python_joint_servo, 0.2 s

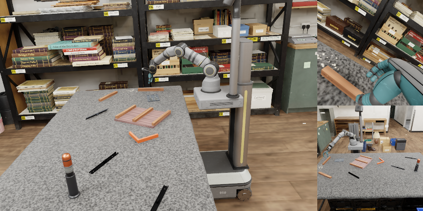R joints 22 52 -18 72 -28 34 93, 522 -392 88, 24 -4 -97, -15 -99 0, 42, tips 13 12 105, 18 66 105, 3 66 105. Torso joints 505. Base. Camera 436 1889 743, 1 -93 -36, -100 1 -6
arm.servo_j([0.388, 0.907, -0.312, 1.256, -0.491, 0.594, 1.630])
arm.gripper.move(0.042)
arm.move_thumb(0.013, 0.012, 0.105)
arm.move_index(0.018, 0.066, 0.105)
arm.move_middle(0.003, 0.066, 0.105)
torso.move(0.505)
base.move(0.000, 0.000, 0.000)

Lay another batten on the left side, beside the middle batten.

arm.servo_j([0.387, 0.906, -0.313, 1.258, -0.492, 0.593, 1.632])
base.move(0.000, -0.010, 0.003)
